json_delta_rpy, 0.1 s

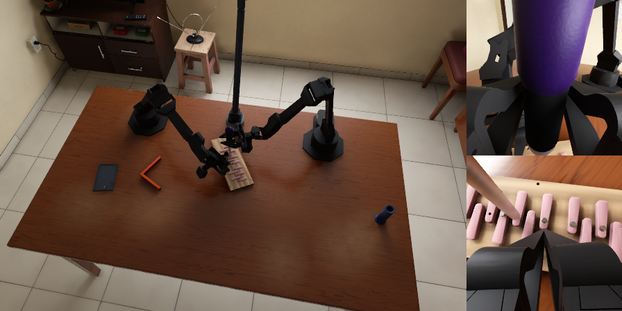R 279 14 29, -38 44 -81, 75 66 1, 0. L 246 -16 177, 36 -93 0, -93 -36 0, 29. Camera 1114 200 1395, -54 -10 -83, -18 98 -1

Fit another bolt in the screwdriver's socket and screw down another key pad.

{"left": {"position": {"x": -0.5, "y": 0.3, "z": 0.0}, "rotation": {"roll": -0.2, "pitch": -0.2, "yaw": 0.1}, "grip": 0.29}}
